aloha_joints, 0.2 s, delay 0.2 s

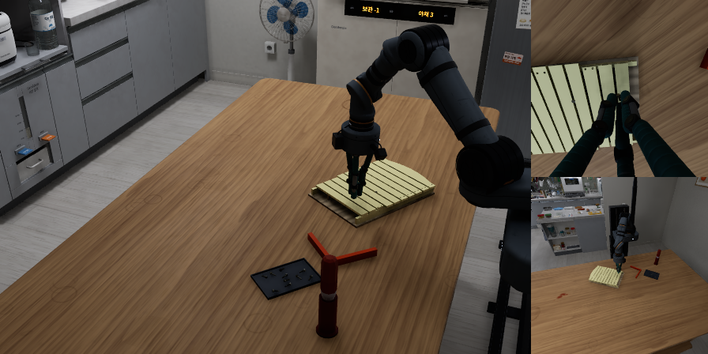R joints -14 49 41 99 -11 45 -51, 545 -187 71, 3 -1 -100, -7 100 -1, 10. Torso joints 712. Base. Camera 192 1249 945, 34 -80 -49, -92 -39 -2
[-0.247, 0.849, 0.721, 1.719, -0.188, 0.781, -0.891, 0.08, 0.712, 0.000, 0.000, 0.000]

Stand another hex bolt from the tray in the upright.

[-0.084, 0.810, 0.802, 1.586, -0.230, 0.887, -0.917, 0.07, 0.712, 0.000, 0.000, 0.000]
